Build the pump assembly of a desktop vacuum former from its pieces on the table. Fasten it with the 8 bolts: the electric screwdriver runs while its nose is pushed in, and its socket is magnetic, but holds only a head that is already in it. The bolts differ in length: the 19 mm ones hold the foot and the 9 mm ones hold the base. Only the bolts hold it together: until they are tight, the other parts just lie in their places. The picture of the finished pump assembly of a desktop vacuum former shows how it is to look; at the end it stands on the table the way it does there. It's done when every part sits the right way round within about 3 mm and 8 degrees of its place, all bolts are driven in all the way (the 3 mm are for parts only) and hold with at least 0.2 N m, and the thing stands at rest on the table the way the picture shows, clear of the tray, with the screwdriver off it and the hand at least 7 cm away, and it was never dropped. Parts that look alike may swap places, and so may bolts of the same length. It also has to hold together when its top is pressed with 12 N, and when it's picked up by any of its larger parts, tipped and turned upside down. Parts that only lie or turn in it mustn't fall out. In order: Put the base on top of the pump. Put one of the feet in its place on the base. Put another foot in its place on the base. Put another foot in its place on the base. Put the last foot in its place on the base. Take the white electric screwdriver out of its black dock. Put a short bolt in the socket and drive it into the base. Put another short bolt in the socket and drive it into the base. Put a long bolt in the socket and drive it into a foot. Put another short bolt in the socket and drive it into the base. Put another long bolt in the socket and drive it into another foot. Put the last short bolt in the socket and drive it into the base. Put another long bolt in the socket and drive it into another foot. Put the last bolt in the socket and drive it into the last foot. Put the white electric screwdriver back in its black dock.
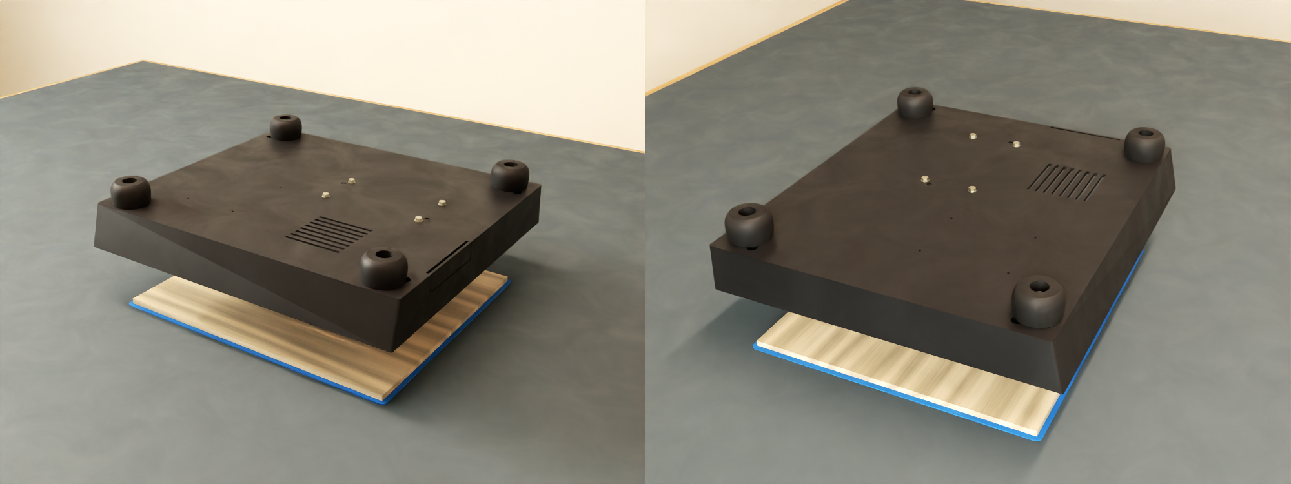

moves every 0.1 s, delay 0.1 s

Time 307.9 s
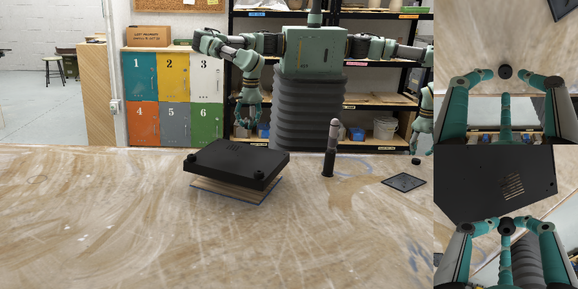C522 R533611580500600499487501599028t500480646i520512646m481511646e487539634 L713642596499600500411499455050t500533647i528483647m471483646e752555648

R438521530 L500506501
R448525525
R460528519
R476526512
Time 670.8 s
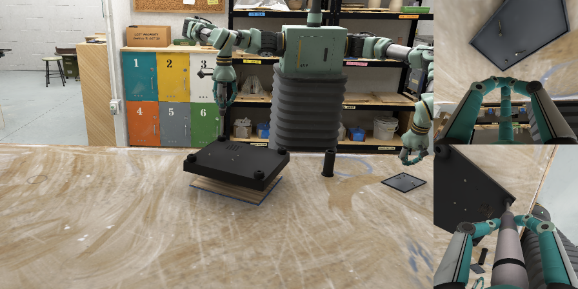C522 R507593592500600498535502594022t500483644i522512647m486507645e476528657 L686642567502596527408513462000t500504645i504496645m494497646e714551605

R501501501
R501502501
R501502501
R501504501
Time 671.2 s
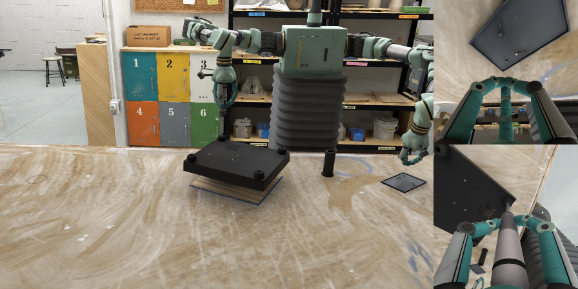C522 R508594592500600498535502594022t500483644i522512647m486507645e476529657 L686642567502596527408513462000t500504645i504496645m494497646e714551605

R501505501
R500505501i457476464
R500505501
hold
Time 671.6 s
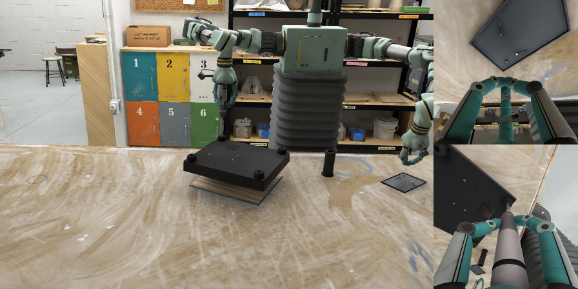C522 R508595592500600498535502594022t500483644i522512647m486507645e476529656 L686642567502596527408513462000t500504645i504496645m494497646e714551605

hold
hold
R500503502
hold
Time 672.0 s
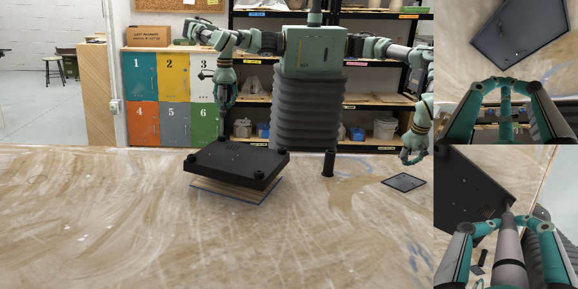C522 R508595591500600498535502594022t500483644i522512647m486507645e476529656 L686642567502596527408513462000t500504645i504496645m494497646e714551605

hold
hold
hold
hold
